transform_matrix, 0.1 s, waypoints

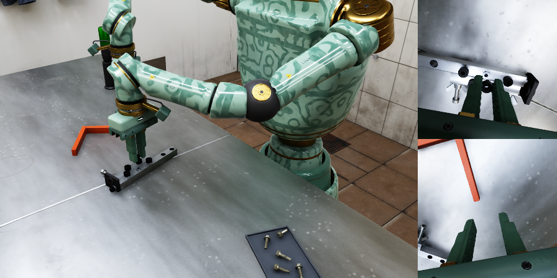R 477 -247 111, -1 0 -100, -59 -81 1, 34. L 578 -15 66, 0 0 -100, 97 24 0, 16. Base. Camera 951 760 613, -52 -68 -51, -79 61 0
right matrix: 0.811 -0.585 -0.006 0.477 -0.585 -0.811 -0.004 -0.247 -0.002 0.006 -1.000 0.111; gripper: 0.034
left matrix: -0.238 0.971 -0.004 0.578 0.971 0.238 0.003 -0.015 0.004 -0.003 -1.000 0.066; gripper: 0.016
base: 0.000 0.000 0.000

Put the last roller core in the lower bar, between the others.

right matrix: 0.809 -0.587 -0.002 0.477 -0.587 -0.809 -0.004 -0.247 0.001 0.005 -1.000 0.111
left matrix: -0.249 0.969 -0.005 0.578 0.969 0.249 0.002 -0.014 0.003 -0.005 -1.000 0.066; gripper: 0.011
